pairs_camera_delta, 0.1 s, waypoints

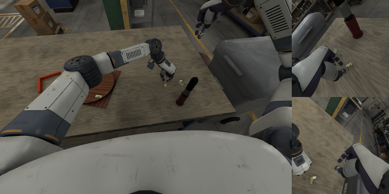R 233 -281 432, 0 50 87, -13 -86 49, 4, tips 15 33 124, 16 61 125, 6 44 74, -10 40 66, -21 40 59. L 127 -111 626, 0 50 87, -96 -24 13, 4, tips 15 -33 124, 16 -61 125, 6 -43 74, -10 -40 66, -21 -39 59. Base. Camera 528, 0 -50 -87

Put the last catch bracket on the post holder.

R: position x=+0 y=+0 z=+0 rotation rx=+0.1 ry=+0.4 rz=+0.4 grip=-1 thumb thumb_x=+0 thumb_y=+0 thumb_z=+0 index index_x=+0 index_y=-1 index_z=+0 middle middle_x=+0 middle_y=+0 middle_z=+0 ring ring_x=+0 ring_y=+0 ring_z=+0 little little_x=+0 little_y=+0 little_z=+0 | L: position x=-2 y=+14 z=+13 rotation rx=-0.1 ry=-0.4 rz=-0.7 grip=-1 thumb thumb_x=+0 thumb_y=+0 thumb_z=+0 index index_x=+0 index_y=+1 index_z=+0 middle middle_x=+0 middle_y=+0 middle_z=-1 ring ring_x=+0 ring_y=+0 ring_z=+0 little little_x=+0 little_y=+0 little_z=+0 | base forward=+0 left=-1 turn_left=+0.0
